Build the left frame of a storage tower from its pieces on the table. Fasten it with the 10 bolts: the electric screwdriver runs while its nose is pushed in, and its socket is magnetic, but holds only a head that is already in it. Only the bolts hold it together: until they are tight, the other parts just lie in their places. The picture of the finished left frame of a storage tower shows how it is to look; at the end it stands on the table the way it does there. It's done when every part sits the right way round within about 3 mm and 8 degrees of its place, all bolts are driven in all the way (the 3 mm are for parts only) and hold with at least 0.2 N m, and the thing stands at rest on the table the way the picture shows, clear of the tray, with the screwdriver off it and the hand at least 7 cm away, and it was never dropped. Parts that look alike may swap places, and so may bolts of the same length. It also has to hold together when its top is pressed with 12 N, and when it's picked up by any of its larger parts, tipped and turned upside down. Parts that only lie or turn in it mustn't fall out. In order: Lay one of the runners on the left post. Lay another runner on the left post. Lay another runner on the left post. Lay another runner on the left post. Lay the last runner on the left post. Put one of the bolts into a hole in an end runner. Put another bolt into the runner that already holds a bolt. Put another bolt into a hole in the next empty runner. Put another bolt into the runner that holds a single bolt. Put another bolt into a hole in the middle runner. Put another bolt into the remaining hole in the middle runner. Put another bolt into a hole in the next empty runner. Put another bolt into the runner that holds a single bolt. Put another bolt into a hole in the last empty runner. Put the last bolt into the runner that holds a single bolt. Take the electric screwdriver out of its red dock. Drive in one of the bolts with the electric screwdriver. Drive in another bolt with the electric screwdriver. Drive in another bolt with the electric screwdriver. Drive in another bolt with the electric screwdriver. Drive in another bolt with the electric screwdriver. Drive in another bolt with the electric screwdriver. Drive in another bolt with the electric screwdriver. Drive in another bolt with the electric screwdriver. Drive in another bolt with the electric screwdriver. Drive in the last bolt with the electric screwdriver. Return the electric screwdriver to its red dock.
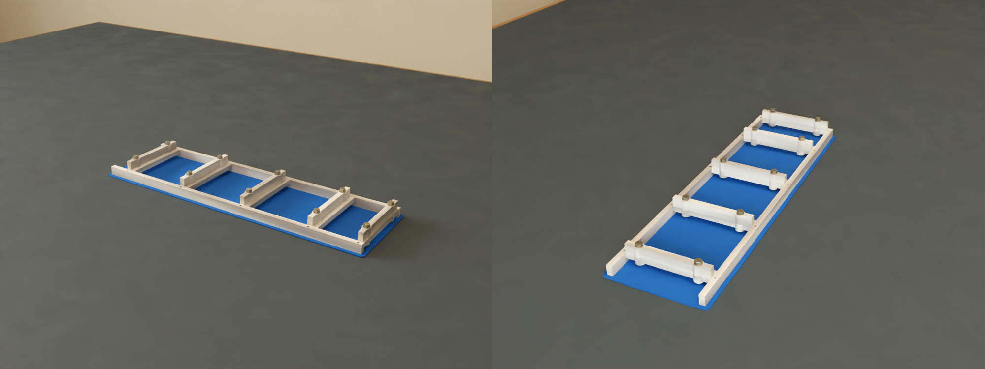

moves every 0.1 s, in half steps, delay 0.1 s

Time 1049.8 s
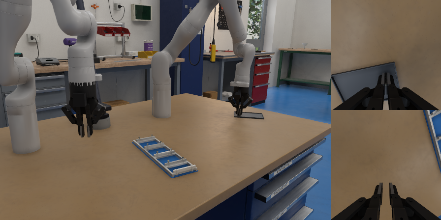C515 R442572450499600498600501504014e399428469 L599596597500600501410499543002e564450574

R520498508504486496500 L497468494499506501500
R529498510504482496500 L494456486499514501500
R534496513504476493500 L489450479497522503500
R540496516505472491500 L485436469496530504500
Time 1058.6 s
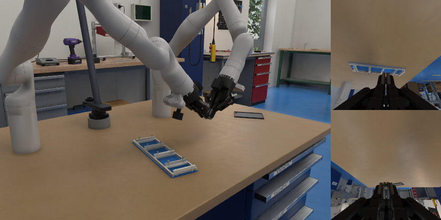C515 R537571492553570547434500575014e437471423 L544571498454578458567499426002e565450581

R503504503
hold
hold
R501500501501500499486
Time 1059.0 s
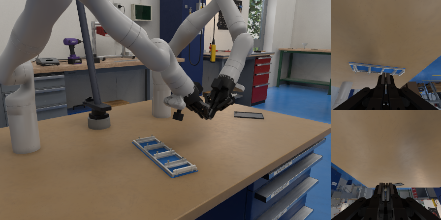C515 R537571493553570547434500575014e438471423 L544571498454578458567499426002e565450581

hold
R500502500500500500500
hold
hold
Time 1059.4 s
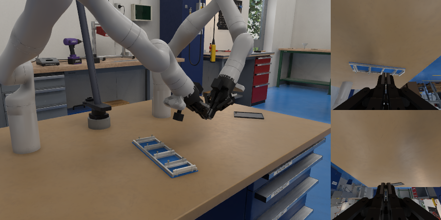C515 R538572493554570548434500575006e438472423 L544571498454578458567499426002e565450581

R499500501
hold
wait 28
L500500500500500500504
hold
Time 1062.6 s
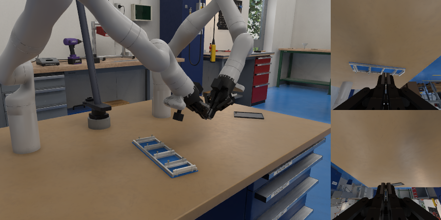C515 R538572493554570547434500575006e438471423 L544571498454578458567499426002e565450581

L500500500
hold
hold
R500498497 L501498501
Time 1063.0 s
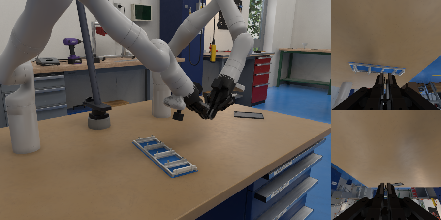C515 R537572493553570548433500575006e438471423 L544571498454578458567499426010e565450581

R498498496 L504494504500500500515
R497496494499500499500 L510488510501498501500
R494492492497498500500 L513486518504496501500
R488490486493494499500 L521490530509492503500
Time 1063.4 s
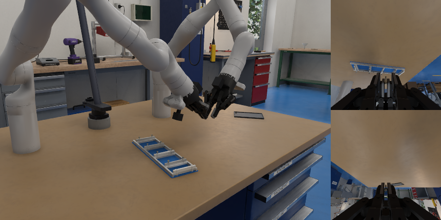C515 R537571492553570547433501574006e437471423 L545570499454578458567500426025e564449582

R487490479489490498500 L525492540513488504500
R484494474483482495500 L533496553519482507500
R482498467477476495500 L535498565523478508500
R482502461471470492500 L542506578529472508500
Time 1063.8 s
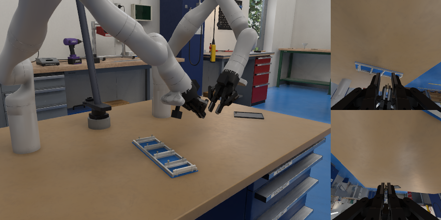C515 R534569487551573545426510567006e434468422 L551568509456581462575510434025e560446584

R482506458467464491500 L542514584533468509500
R480510457466458493500 L542518589534466510500
R482512455464456494500 L541520594536464509500
R482512452463454495500 L542518595536464506500
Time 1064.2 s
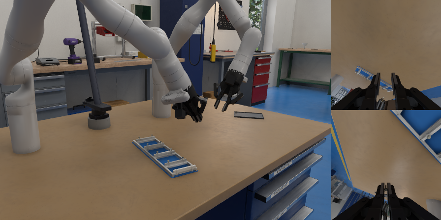C515 R530570478544581540412528539006e431468420 L561571527458586471587528459025e557443586

R482512452466454495500 L545516595537464505500
R482512452467452497500 L547516596535462503500
R482514452467450497500 L544518596535462503500
R482514455469450498500 L541518596534462502500
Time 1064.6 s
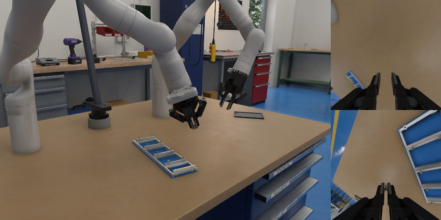C515 R526573467534588532407537498006e431469419 L570575548462591482592538493025e556442586

R482514455470450499500 L540518595535462500500
R482512455470450502500 L542516595535460498500
R482512455472448504500 L541516594534460496500
R483510457476448505500e512528487 L541518594532462495500
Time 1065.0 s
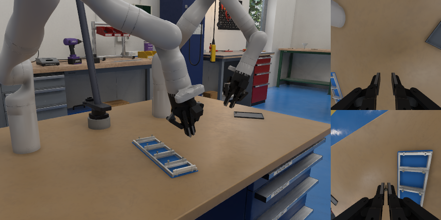C515 R522575457524594523416532457006e432472417 L579578568465594494589535530025e557443585

R482510455478448506500 L542522589531462496500
R482512452478448506500e511536483 L542522589531462493500
R483512457480448506500e513552474 L544518591532462492500
R480514457480448509500e516562471 L541520585529464492500
